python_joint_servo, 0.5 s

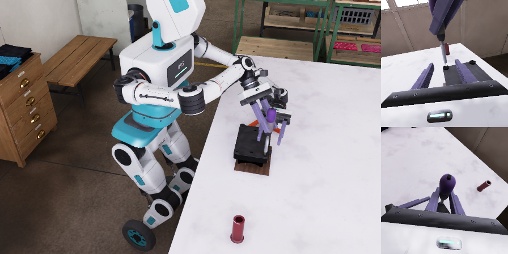R joints 102 11 -92 93 -121 103 -77, 576 -67 1010, 63 -32 -70, -45 -90 1, 29. L joints 56 34 -64 76 -44 46 -80, 566 -13 909, 14 -97 -21, -99 -15 0, 70. Torso joints 298. Base. Camera 853 -1211 1883, -38 70 -61, 88 48 0
right.servo_j([1.788, 0.184, -1.601, 1.615, -2.116, 1.803, -1.347])
right.gripper.move(0.029)
left.servo_j([0.977, 0.591, -1.109, 1.330, -0.761, 0.806, -1.398])
left.gripper.move(0.070)
torso.move(0.298)
base.move(0.000, 0.000, 0.000)

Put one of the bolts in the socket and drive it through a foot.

right.servo_j([1.807, 0.183, -1.635, 1.619, -2.095, 1.777, -1.328])
right.gripper.move(0.000)
left.servo_j([0.949, 0.577, -1.065, 1.327, -0.807, 0.823, -1.381])
torso.move(0.300)
